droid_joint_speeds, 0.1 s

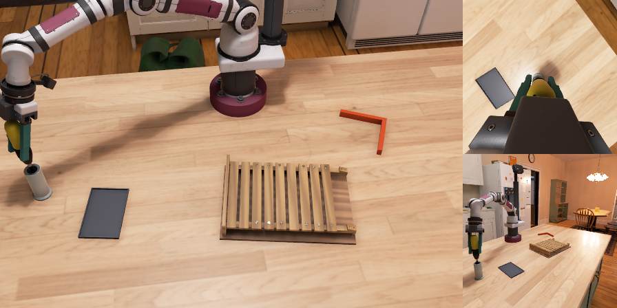R joints 63 57 46 -12 68 -39, 303 -550 166, 24 -25 -94, -72 -69 0, 34. Camera 1131 -171 995, -67 9 -74, 13 99 0

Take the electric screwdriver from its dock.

[-0.01, -0.03, -0.60, -0.31, 0.77, -0.18, 0.70]
